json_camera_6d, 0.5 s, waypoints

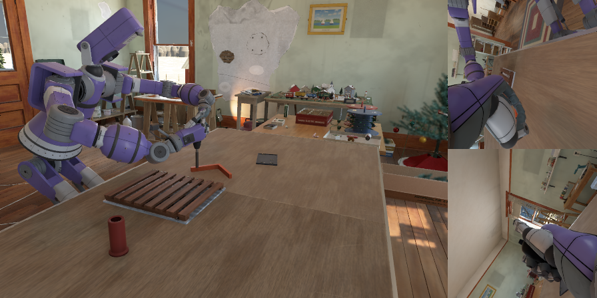R -89 -116 1152, 17 -59 79, 97 -3 -24, 0, tips 67 95 79, 21 34 77, 5 29 63, -11 28 59. L -96 -57 1496, 40 90 -16, 74 -21 63, 0, tips 17 -41 106, 19 -52 108, 7 -45 63, -10 -43 56. Base. Camera 1237, 2 -96 -29
{"right": {"position": [-0.089, -0.116, 1.152], "rotation": [-0.165, -0.809, -0.564, 0.971, -0.033, -0.237], "gripper": 0.000, "thumb": [0.067, 0.095, 0.079], "index": [0.021, 0.034, 0.077], "middle": [0.005, 0.029, 0.063], "ring": [-0.011, 0.028, 0.059]}, "left": {"position": [-0.096, -0.057, 1.496], "rotation": [-0.538, 0.372, 0.757, 0.745, -0.211, 0.633], "gripper": 0.000, "thumb": [0.017, -0.041, 0.106], "index": [0.019, -0.052, 0.108], "middle": [0.007, -0.045, 0.063], "ring": [-0.010, -0.043, 0.056]}, "base": [0.000, 0.000, 0.000]}

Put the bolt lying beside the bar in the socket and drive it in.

{"right": {"position": [-0.089, -0.116, 1.153], "rotation": [-0.165, -0.811, -0.561, 0.971, -0.033, -0.237], "gripper": 0.000, "thumb": [0.064, 0.096, 0.079], "index": [0.021, 0.034, 0.073], "middle": [0.005, 0.031, 0.061], "ring": [-0.011, 0.029, 0.058]}, "left": {"position": [-0.106, -0.081, 1.516], "rotation": [-0.280, 0.504, 0.817, 0.851, -0.263, 0.454], "gripper": 0.000, "thumb": [0.020, -0.056, 0.096], "index": [0.022, -0.037, 0.097], "middle": [0.007, -0.044, 0.063], "ring": [-0.010, -0.043, 0.055]}, "base": [0.000, 0.000, 0.000]}
